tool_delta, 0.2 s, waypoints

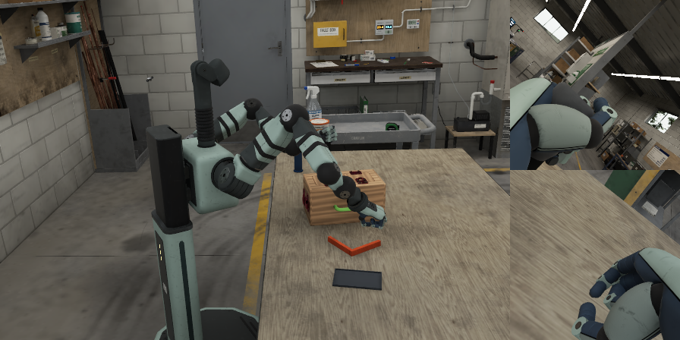R 338 751 1468, 2 96 29, 100 0 -7, 2, tips 15 29 90, 15 51 92, 5 37 62, -8 34 56. L 257 528 1780, 31 -28 -91, -90 21 -38, 0, tips 33 -54 86, 16 -30 63, 5 -28 60, -8 -27 55. Base. Camera 892, -2 34 94, 100 5 0

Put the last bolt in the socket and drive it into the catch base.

R500500500500500500499t500500500m500500500r500500500 L496499499500502500500t496490494i500493479m500490484r501489487 B500500500
